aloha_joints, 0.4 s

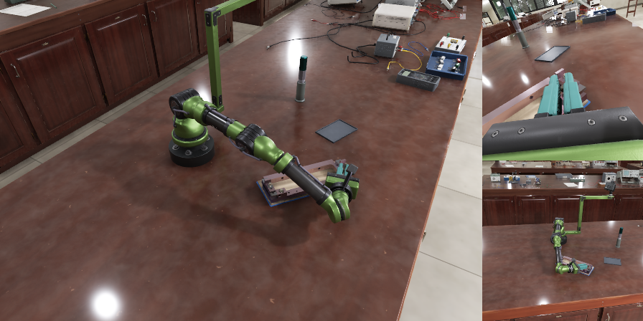R joints 15 85 20 34 9 125 18, 539 118 830, -24 96 -13, 97 24 -2, 11. Camera 727 -774 1572, -42 65 -63, 85 53 -2
[0.257, 1.484, 0.352, 0.598, 0.154, 2.185, 0.312, 0.11]

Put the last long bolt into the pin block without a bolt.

[0.259, 1.487, 0.351, 0.603, 0.154, 2.180, 0.307, 0.00]
